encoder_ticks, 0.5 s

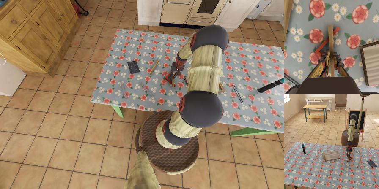R joints 32 12 56 79 1 33 -13, 482 -281 809, 1 0 -100, -34 -94 -1, 14. Torso joints 215. Base. Camera 33 169 1683, 38 -13 -91, -31 -95 0
2414,2180,2685,2949,2059,2425,1901,14,215,0,0,2048

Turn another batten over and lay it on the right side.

2529,2237,2670,2886,2359,2579,1562,0,215,0,0,2048
